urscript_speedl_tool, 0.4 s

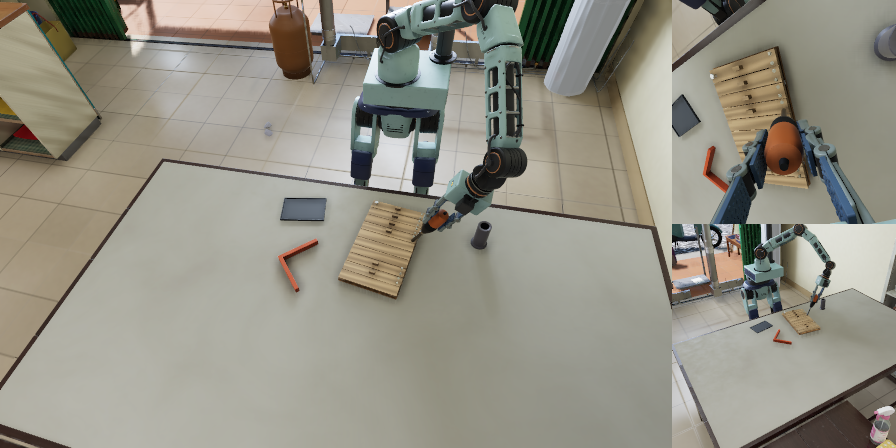R 209 878 657, -38 91 16, 85 41 -33, 37. Base. Camera 1025, -6 80 60, 100 8 0

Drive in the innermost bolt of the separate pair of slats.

speedl(in_tool([0.001, -0.020, -0.025, -0.05, 0.00, 0.01]), a=5)
rq_move(205)
set_base([0.000, 0.000, 0.000])
